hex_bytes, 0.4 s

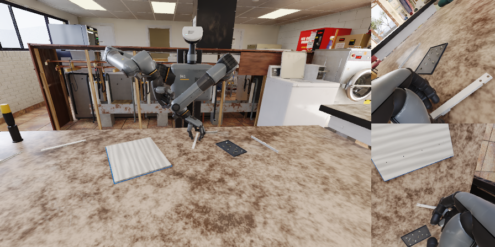R -52 215 775, 85 44 -28, -25 82 52, 10, tips 17 28 107, 26 65 109, 6 44 75, -13 41 66. L 73 464 906, 7 100 -3, -98 8 20, 27, tips 17 -24 123, 25 -68 125, 6 -68 125, -13 -40 66. Base. Camera 1245, 1 38 92, 100 -2 0

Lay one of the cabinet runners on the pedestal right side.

800800800800800800E268008008008008008008008008008008008007E07F97557F87F4801B8D800800800800800800800800800800800800800800800
